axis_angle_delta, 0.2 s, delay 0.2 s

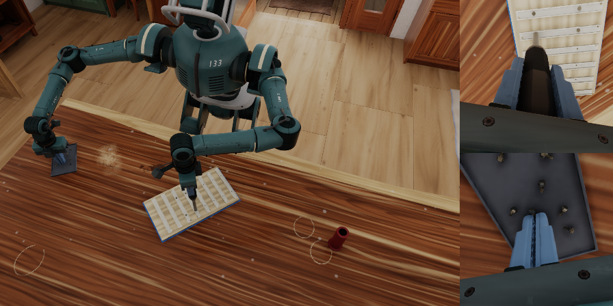R 466 -487 15, 0 0 -100, -44 90 0, 2. L 499 103 166, 1 1 -100, -86 -51 -1, 28. Base. Camera 978 407 1072, -57 -20 -80, -32 95 -1

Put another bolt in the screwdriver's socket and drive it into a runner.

right position: 0.0 1.7 2.9; rotation: 0.30 -0.03 0.95 4.0; gripper: 0.0
left position: -0.5 -1.3 3.8; rotation: -0.03 -0.03 1.00 5.1; gripper: 0.0
base: 0.0 0.0 0.0
